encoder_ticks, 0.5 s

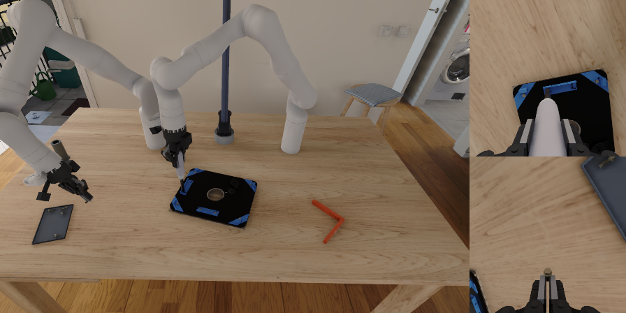R joints -46 44 -23 94 -6 56 12, 479 -461 93, -1 41 -91, -33 -86 -39, 2. L joints 54 42 -2 66 2 72 60, 390 -147 192, 0 0 -100, -90 44 1, 30. Camera 1072 28 783, -77 2 -64, 0 100 4
1525,2550,1781,3122,1981,2688,2185,2,2661,2531,2020,2794,2066,2873,2731,30

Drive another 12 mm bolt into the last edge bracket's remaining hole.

1449,2569,1677,3169,1990,2666,2405,0,2661,2532,2020,2808,2067,2854,2731,0
